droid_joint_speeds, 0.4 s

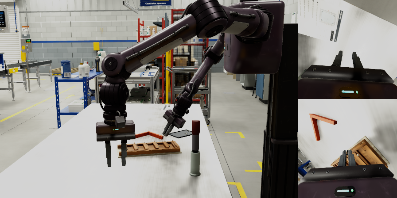R joints 23 64 -78 106 -6 -48 25, 401 -286 831, 48 -11 -87, -77 44 -47, 6. L joints 99 54 -133 66 -59 18 -150, 520 483 976, 0 0 -100, 97 26 0, 31. Torso joints 876. Base. Camera 342 1362 1336, 9 -98 -19, -100 -9 -1

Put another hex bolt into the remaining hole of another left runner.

[-0.05, -0.40, 0.49, -0.27, -0.52, 0.37, 1.07, 1.00, 0.00, 0.00, 0.00, 0.00, 0.00, 0.00, 0.00, 0.72, 0.000, 0.000, 0.000, 0.000]
